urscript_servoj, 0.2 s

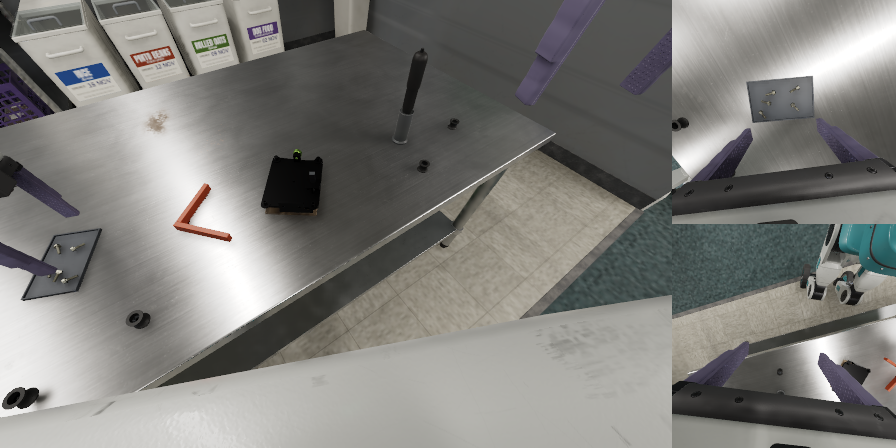R joints -12 131 32 100 -48 96 -151, 378 -339 334, 0 0 -100, 0 100 0, 128. L joints 99 71 -103 88 -87 86 112, 462 463 80, 0 0 -100, 100 9 0, 119. Torso joints 282. Camera 140 -12 479, 55 -9 -83, -17 -99 0
servoj([-0.2089, 2.2832, 0.5605, 1.7494, -0.8332, 1.6753, -2.6394]) # right
rq_move(0) # right
servoj([1.7194, 1.2333, -1.7902, 1.5290, -1.5201, 1.4981, 1.9463]) # left
rq_move(18) # left
set_torso([0.282])

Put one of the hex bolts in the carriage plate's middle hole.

servoj([1.6957, 1.2490, -1.7815, 1.5047, -1.5284, 1.4847, 1.6373]) # left
rq_move(86) # left
